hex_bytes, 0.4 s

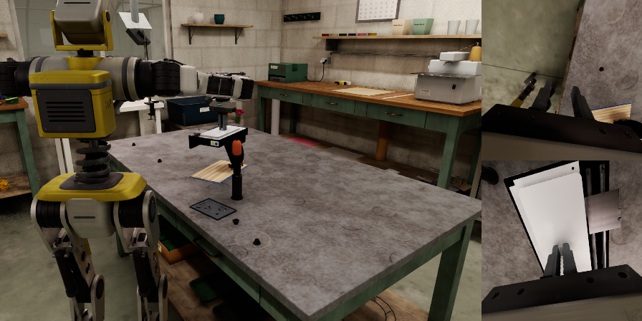R -78 364 1528, 0 100 0, -87 0 49, 7. L -569 299 1556, 0 100 -1, 83 1 55, 38. Base. Camera 1336, 0 32 95, 100 0 0

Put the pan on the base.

7FC8048007FB7F0802CF3800800800800800800A6C800800800
